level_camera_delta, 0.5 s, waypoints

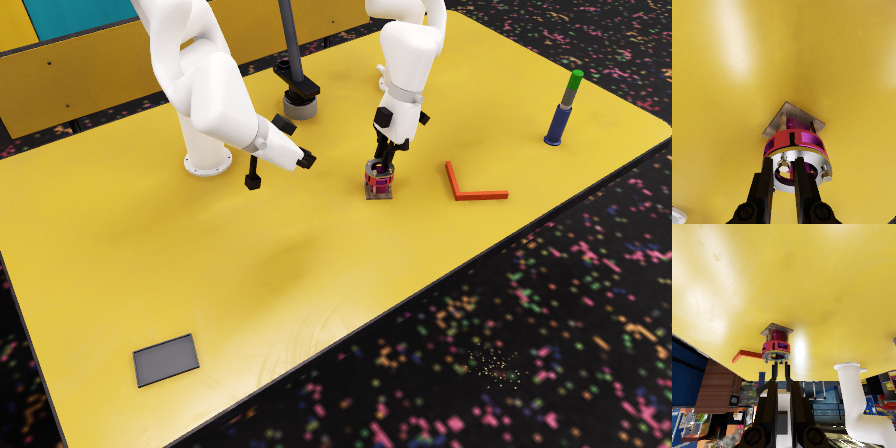R -67 725 882, 58 71 41, -57 0 82, 11. L 125 809 1008, -21 97 -14, 58 1 -82, 19. Camera 1674, 0 73 69, 100 -1 0

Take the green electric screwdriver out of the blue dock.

L500483500500500500536
